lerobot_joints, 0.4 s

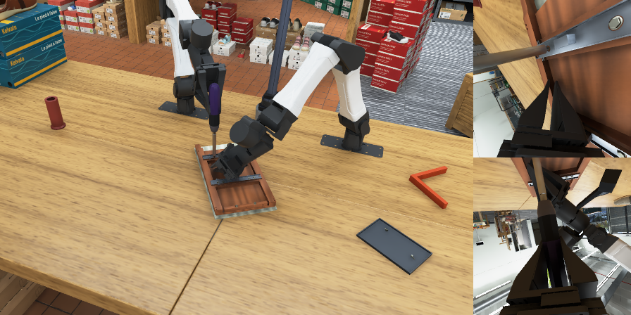R joints 40 -30 135 10 89 -1, 322 -80 184, 69 59 -42, -65 76 0, 27. L joints 35 26 110 3 61 47, 376 -54 33, 19 -73 -66, 7 68 -73, 10. Camera 1211 289 725, -77 -26 -59, -34 94 3
{"right_j1.pos": 39.6, "right_j2.pos": -30.4, "right_j3.pos": 135.5, "right_j4.pos": 9.7, "right_j5.pos": 89.1, "right_j6.pos": -0.7, "right_grip.pos": 36, "left_j1.pos": 34.7, "left_j2.pos": 25.7, "left_j3.pos": 110.2, "left_j4.pos": 3.2, "left_j5.pos": 60.8, "left_j6.pos": 46.6, "left_grip.pos": 13}

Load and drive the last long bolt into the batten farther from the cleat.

{"right_j1.pos": 39.7, "right_j2.pos": -30.4, "right_j3.pos": 135.5, "right_j4.pos": 9.7, "right_j5.pos": 89.2, "right_j6.pos": -0.5, "right_grip.pos": 22, "left_j1.pos": 34.7, "left_j2.pos": 25.7, "left_j3.pos": 110.2, "left_j4.pos": 3.2, "left_j5.pos": 60.8, "left_j6.pos": 46.6, "left_grip.pos": 13}
